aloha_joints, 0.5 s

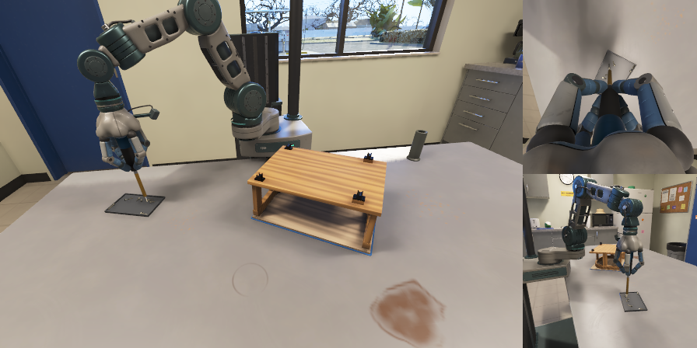R joints 28 37 19 99 0 63 -28, 371 -426 142, 0 1 -100, 80 -61 -1, 19, tips 0 -19 155, 19 0 155, 0 19 155, -19 0 155. Torso joints 517. Base. Camera 1024 -125 448, -86 10 -51, 14 99 -4
[0.486, 0.646, 0.331, 1.724, -0.005, 1.103, -0.480, 0.12, 0.000, -0.019, 0.155, 0.019, 0.000, 0.155, 0.000, 0.019, 0.155, -0.019, 0.000, 0.155, 0.517, 0.000, 0.000, 0.000]

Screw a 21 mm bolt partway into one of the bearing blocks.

[0.486, 0.645, 0.340, 1.723, -0.003, 1.099, -0.473, 0.02, 0.000, 0.002, 0.142, -0.013, 0.000, 0.132, 0.000, -0.014, 0.132, 0.014, 0.000, 0.132, 0.517, 0.000, 0.000, 0.000]
